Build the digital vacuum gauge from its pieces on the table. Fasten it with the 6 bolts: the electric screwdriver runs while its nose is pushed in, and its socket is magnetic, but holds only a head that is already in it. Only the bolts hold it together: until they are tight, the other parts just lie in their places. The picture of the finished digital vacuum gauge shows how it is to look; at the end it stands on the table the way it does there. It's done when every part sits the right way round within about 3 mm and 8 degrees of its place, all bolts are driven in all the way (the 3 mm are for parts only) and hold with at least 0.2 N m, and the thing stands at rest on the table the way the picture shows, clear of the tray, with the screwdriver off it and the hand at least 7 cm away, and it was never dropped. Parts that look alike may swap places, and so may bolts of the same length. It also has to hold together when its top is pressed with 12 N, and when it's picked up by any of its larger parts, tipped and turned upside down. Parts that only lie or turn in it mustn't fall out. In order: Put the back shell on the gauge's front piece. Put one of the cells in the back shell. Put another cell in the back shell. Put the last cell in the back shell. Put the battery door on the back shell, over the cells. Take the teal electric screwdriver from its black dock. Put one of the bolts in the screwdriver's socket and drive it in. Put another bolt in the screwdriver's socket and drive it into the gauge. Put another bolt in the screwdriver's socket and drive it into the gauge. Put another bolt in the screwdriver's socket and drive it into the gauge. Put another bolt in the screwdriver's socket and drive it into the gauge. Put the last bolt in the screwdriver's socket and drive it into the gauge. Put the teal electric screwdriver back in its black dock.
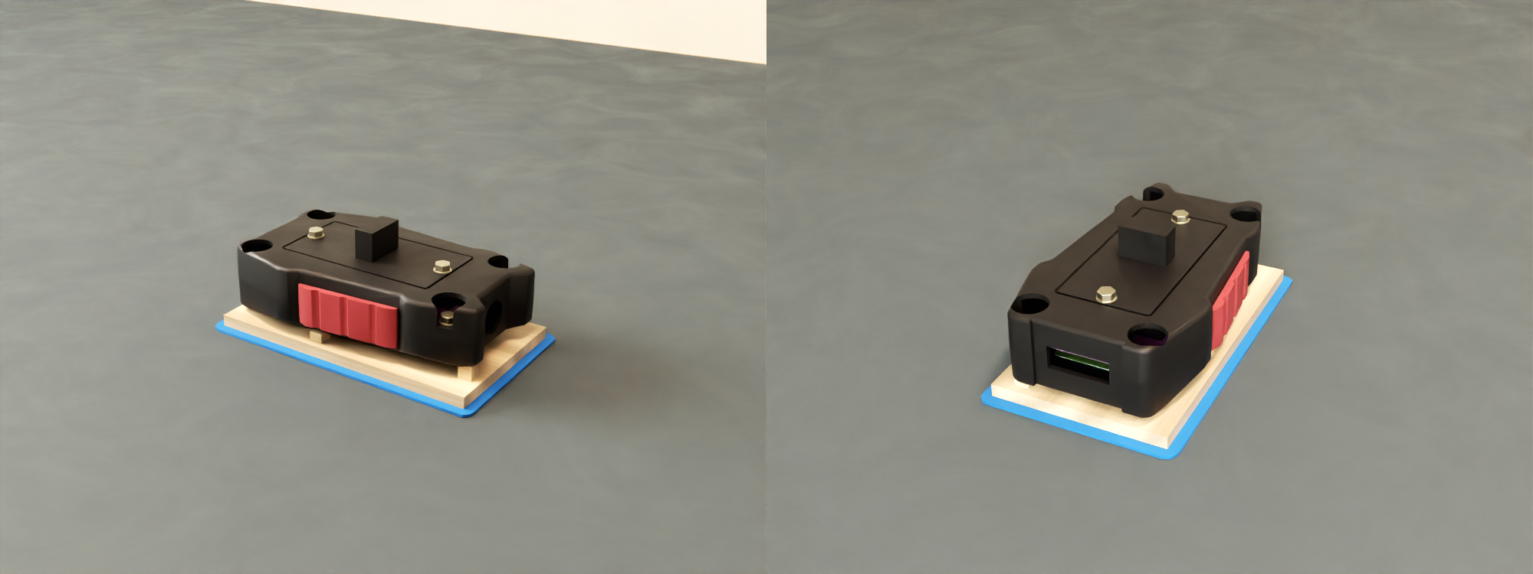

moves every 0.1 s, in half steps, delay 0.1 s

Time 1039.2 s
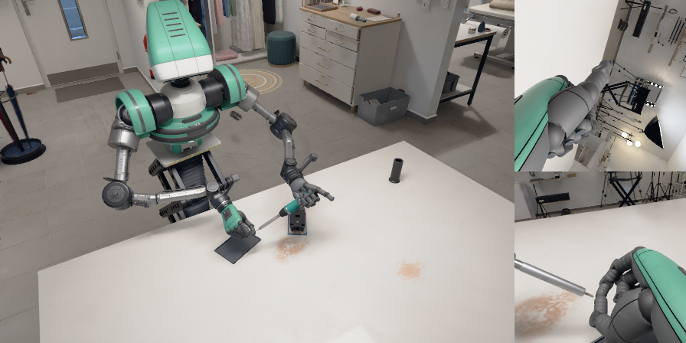C535 R487726481573567486502477403000t518541605i520551607m506545565r490542558l478541552e367695499 L534686479493454411441431541000t566405580i522465564m505466567r489472557l473464569e517692614

hold
L499494503502500499500
Rt500499500i500501499m500499503r500500502l501500501 L499480510501502490500
Rt500495501i499506500m500500506r500497504l501498505 L499464517504506479500
Rt500492502i499509501m500500506r500499505l500499504 L497448525505508466500e538450528
R498498501500498500500i499507501m500500506 L494438532505510459500e544434534
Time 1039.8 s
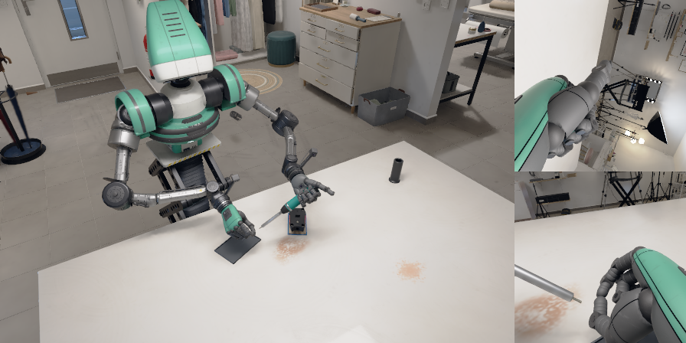C535 R487726481573567486502477403000t518537606i519557607m506544570r490540562l479540556e367695499 L533680482484457411433439541000t566405580i522465564m505466567r489472557l473464569e522686617

R497494499499490503500m500499504r500500502l500500502 L489438540505510455500
R496488498499482506500i499501500r500500502e481474481 L482442544505510455500
R494486494498474508500r500500502 L476456545507510454500
R493484493498466508500r500500502l500500501 L475466543506512452500
R493482493497464511500 L474480542506512452500r500497496
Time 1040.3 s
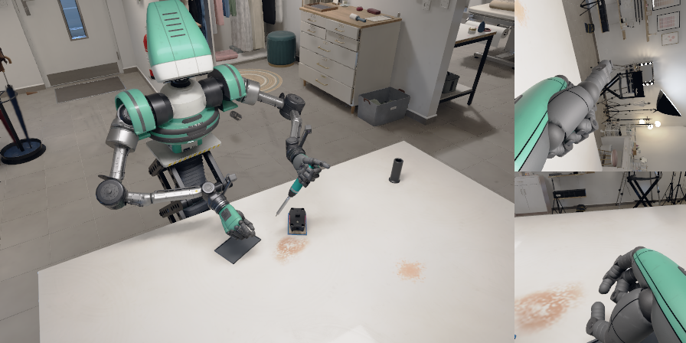C535 R486723480571571498520477405004t518533607i518561608m507543574r490541565l478540558e363689495 L528668493461474412417468546000t566405580i522465564m505466567r489472557l473464569e528673629

R493480493497462511500l500499501 L471490541504510453500
R495480491497462511500 L468500543505510455500
R494482490497462511500e483440473 L470512542506510456500
R494482490497462511500 L475520536504510465500
R492482491497462511500 L484526524503506475500
